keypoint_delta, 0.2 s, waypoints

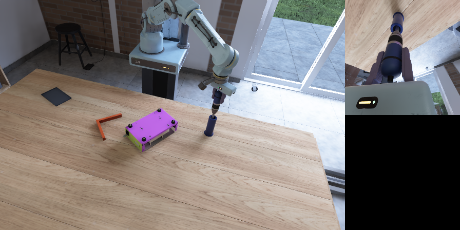R 233 595 764, -1 100 -1, -70 0 71, 34. Base. Camera 825, 5 69 73, 100 -7 0

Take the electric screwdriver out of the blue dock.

R501472501476500523523500475 B500500500
